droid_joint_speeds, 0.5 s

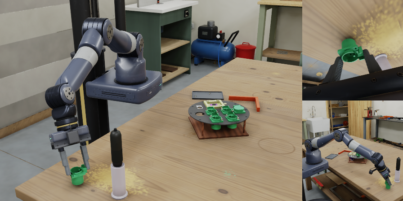R joints 82 74 34 23 55 -56, 225 -706 55, 35 -26 -90, 60 80 0, 48. Torso joints 467. Base. Camera 808 -1482 652, -37 85 -38, 92 39 -2

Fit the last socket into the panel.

[-0.13, -0.41, 0.68, 0.13, -0.09, -0.41, 0.65, 0.000, 0.000, 0.000, 0.000]
